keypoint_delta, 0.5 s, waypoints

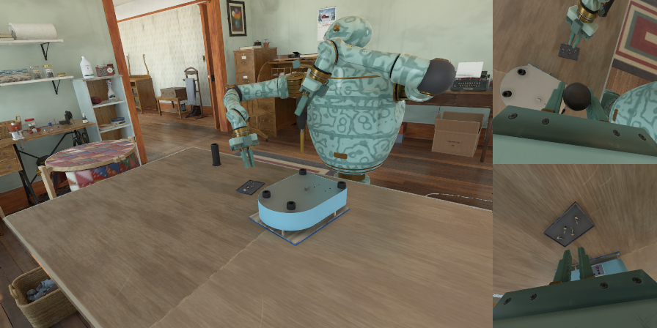R -19 435 1091, 18 92 -35, 88 1 48, 14. L 177 206 998, -40 88 26, 54 0 84, 37. Base. Camera 535, -3 37 93, 100 8 0

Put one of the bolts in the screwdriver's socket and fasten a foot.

R508566503498507518495507521 L501499499495500490506499507
